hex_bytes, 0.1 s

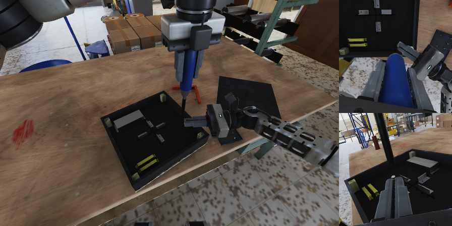R 63 387 302, -99 10 -1, -1 0 100, 2. L 43 196 303, -1 100 0, 94 0 35, 31. Base. Head -1 48. Camera 1267, 0 75 67, 100 0 0

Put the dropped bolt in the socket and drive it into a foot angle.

800800800800800800FFF7F7818819800800800FED800800800800800
